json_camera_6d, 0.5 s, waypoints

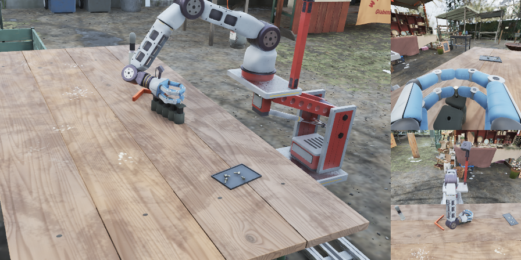R -52 -136 1797, 85 40 -33, -48 36 -80, 0, tips 18 -7 130, 18 5 130, -18 11 130, -18 -11 130. Base. Camera 1544, 7 -90 -44
{"arm": {"position": [-0.052, -0.136, 1.797], "rotation": [0.204, -0.844, -0.497, -0.477, 0.357, -0.803], "gripper": 0.000, "thumb": [0.018, -0.007, 0.130], "index": [0.018, 0.005, 0.130], "middle": [-0.018, 0.011, 0.130], "ring": [-0.018, -0.011, 0.130]}, "base": [0.000, 0.000, 0.000]}

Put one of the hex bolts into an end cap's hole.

{"arm": {"position": [-0.052, -0.134, 1.798], "rotation": [0.200, -0.850, -0.487, -0.476, 0.350, -0.807], "gripper": 0.000, "thumb": [0.018, -0.006, 0.129], "index": [0.018, 0.001, 0.127], "middle": [-0.018, 0.005, 0.127], "ring": [-0.018, -0.005, 0.127]}, "base": [0.000, 0.000, 0.000]}
